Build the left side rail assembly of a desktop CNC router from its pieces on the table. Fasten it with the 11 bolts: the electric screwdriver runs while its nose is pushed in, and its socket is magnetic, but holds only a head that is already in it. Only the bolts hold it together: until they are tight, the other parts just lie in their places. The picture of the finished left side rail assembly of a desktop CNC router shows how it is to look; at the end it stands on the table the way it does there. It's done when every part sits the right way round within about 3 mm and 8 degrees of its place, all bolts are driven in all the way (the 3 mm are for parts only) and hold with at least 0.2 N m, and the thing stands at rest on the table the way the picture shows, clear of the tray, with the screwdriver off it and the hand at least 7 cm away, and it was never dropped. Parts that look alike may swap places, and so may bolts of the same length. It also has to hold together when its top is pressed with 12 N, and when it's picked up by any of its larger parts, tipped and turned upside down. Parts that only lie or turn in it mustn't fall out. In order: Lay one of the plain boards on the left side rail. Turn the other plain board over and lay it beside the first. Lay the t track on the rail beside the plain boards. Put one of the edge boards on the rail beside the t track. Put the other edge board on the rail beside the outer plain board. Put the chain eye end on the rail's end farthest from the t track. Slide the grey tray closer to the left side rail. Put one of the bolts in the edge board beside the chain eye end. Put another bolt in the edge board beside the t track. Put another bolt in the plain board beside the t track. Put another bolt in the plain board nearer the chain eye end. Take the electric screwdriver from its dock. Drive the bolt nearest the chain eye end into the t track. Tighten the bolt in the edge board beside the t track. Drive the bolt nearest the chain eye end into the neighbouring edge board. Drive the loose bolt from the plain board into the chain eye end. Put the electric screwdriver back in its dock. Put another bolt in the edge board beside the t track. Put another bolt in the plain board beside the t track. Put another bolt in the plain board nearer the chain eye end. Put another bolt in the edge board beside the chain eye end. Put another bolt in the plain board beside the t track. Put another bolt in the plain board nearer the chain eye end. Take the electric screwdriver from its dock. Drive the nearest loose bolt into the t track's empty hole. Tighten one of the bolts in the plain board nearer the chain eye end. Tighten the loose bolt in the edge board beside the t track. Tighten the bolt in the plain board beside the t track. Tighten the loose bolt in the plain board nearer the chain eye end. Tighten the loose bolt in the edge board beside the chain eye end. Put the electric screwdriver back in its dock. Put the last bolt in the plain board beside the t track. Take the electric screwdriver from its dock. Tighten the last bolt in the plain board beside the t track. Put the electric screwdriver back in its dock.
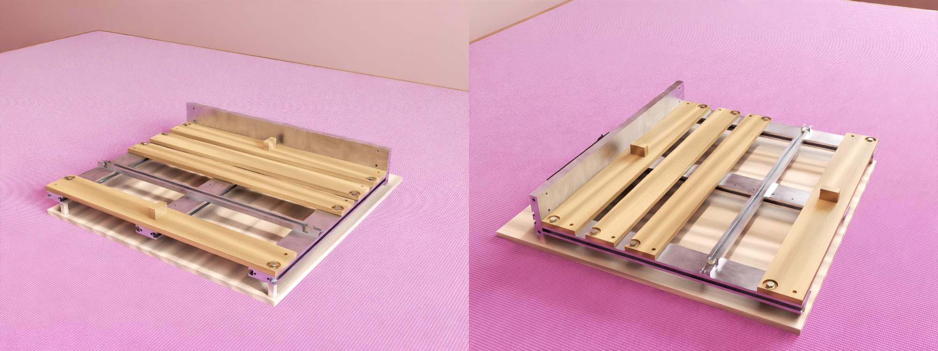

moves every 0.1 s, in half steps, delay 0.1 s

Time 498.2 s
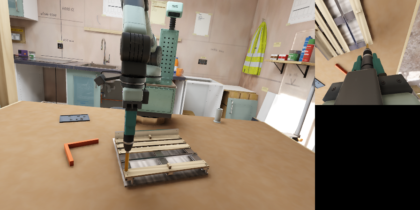C516 R485558372500600500520500402031e473454439

hold
R501510502
hold
hold
hold
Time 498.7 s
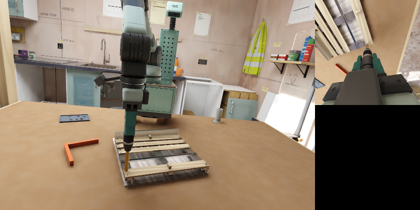C516 R485558372500600500520500402031e473454439

hold
R501510502
hold
hold
hold
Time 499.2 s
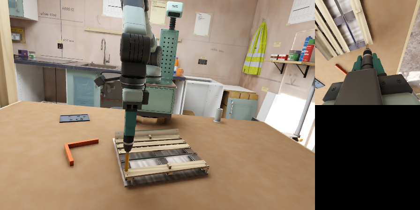C516 R485558372500600500520500402031e473454439

R501510502
hold
hold
R501510502
hold
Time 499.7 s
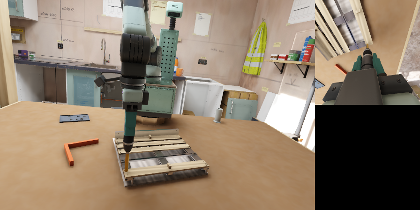C516 R485558372500600500520500402031e473454439

hold
hold
R501510502
hold
hold
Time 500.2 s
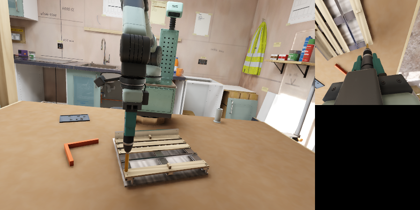C516 R485558372500600500520500402031e472454439

hold
hold
hold
hold
hold
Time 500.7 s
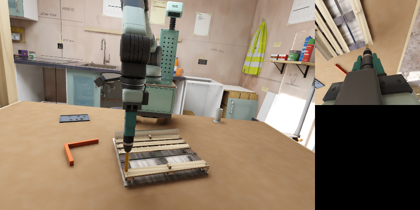C516 R485558372500600500520500402031e472454439

hold
R501506502
R501500502
R501494502
R501492502
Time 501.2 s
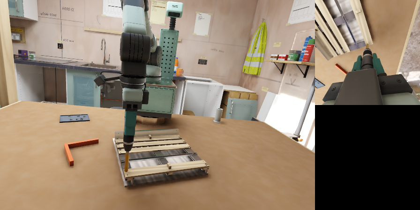C516 R485558372500600500520500402031e472454439

R501490502
R501486502
R502484499
hold
R500498500
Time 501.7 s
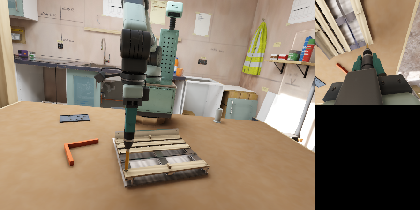C516 R485555372500600500519500402031e473453440

hold
hold
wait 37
R499496504
R495492516
R487488533
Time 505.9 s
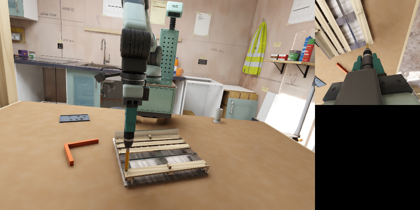C516 R485555373500600500520500402031e472452440

R480486556
R472488573
R466490588
R464490595
R467492590
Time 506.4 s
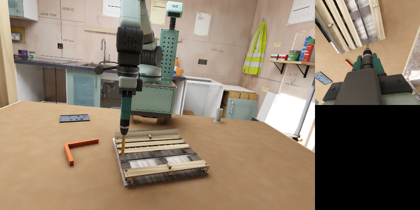C516 R478553391501600499519499402031e469441451

R470494580
R474498566502500501500
R479500555
R484506536
R490506522
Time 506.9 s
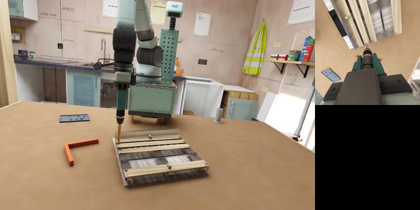C516 R471552410500600500520500402031e466432462

R495504510
hold
hold
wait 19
R504502499
R506506498
